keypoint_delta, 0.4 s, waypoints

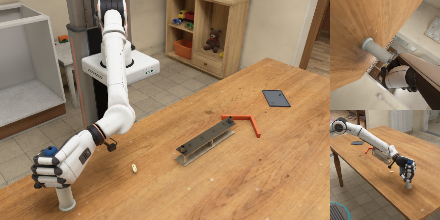R -367 593 584, -98 17 -4, 7 21 -98, 0, tips 49 92 145, 29 60 90, 8 57 90, -14 51 85, -32 48 81. Base. Camera 717, 1 55 84, 100 -1 0

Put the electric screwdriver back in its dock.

R502505501500502499500502499t499501500i500499497m499505498r498511496l501508492 B500500500
